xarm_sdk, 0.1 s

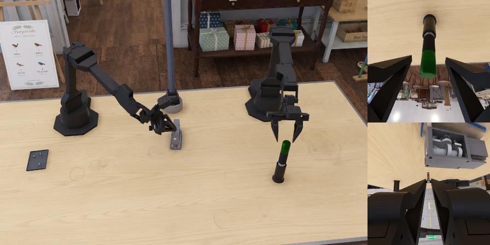R 294 -13 120, -8 77 -63, -99 -11 0, 8. L 493 393 195, 47 -8 -88, 17 99 1, 56. Camera 1480 -94 1152, -76 8 -64, 10 99 0
right.set_servo_cartesian([294.3, -13.3, 120.3, -179.6, 51.0, -83.5])
right.set_gripper_position(106)
left.set_servo_cartesian([493.1, 393.2, 195.4, 179.6, 28.6, 170.1])
left.set_gripper_position(719)

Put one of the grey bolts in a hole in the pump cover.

right.set_servo_cartesian([293.7, -8.2, 113.1, -179.4, 51.0, -83.1])
right.set_gripper_position(42)
left.set_servo_cartesian([494.3, 394.0, 197.0, 179.7, 28.8, 170.3])
